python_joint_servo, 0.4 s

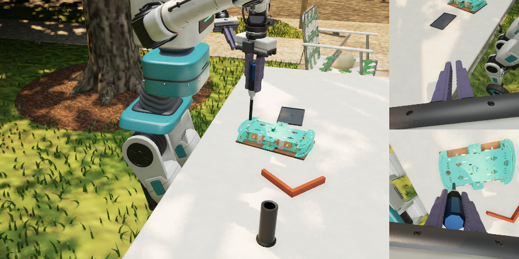R joints 117 20 -107 123 -72 69 39, 313 -40 207, 0 2 -100, 84 -55 -1, 28. L joints 105 134 -109 81 -47 98 -107, 149 544 171, 47 -67 -57, -82 -57 0, 9. Torso joints 365. Base. Camera 441 -1194 658, -24 85 -47, 96 27 -1
right.servo_j([2.042, 0.353, -1.876, 2.140, -1.263, 1.212, 0.677])
right.gripper.move(0.028)
left.servo_j([1.836, 2.335, -1.898, 1.409, -0.814, 1.706, -1.869])
left.gripper.move(0.009)
torso.move(0.365)
base.move(0.000, 0.000, 0.000)

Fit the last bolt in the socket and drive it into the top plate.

right.servo_j([2.045, 0.353, -1.874, 2.143, -1.262, 1.213, 0.679])
right.gripper.move(0.018)
left.servo_j([1.837, 2.330, -1.901, 1.405, -0.815, 1.711, -1.873])
left.gripper.move(0.010)
base.move(-0.001, 0.000, 0.000)
